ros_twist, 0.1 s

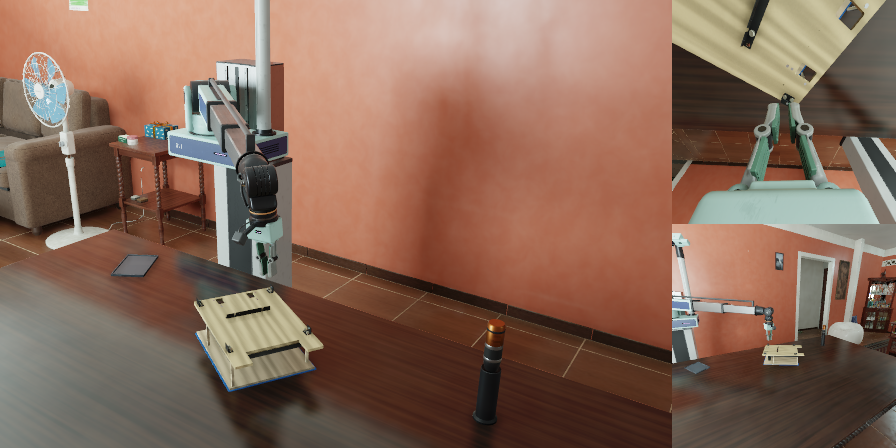R 642 747 150, -7 2 -100, 7 -100 -3, 11. Base. Camera 1741 1653 792, -79 -51 -35, -55 83 3

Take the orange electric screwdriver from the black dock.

twist: {linear: {x: 0.000, y: 0.000, z: 0.020}, angular: {x: 0.00, y: 0.00, z: 0.00}}
gripper: {position: 0.011}
cmd_vel: {linear: {x: 0.000, y: 0.000}, angular: {z: 0.00}}
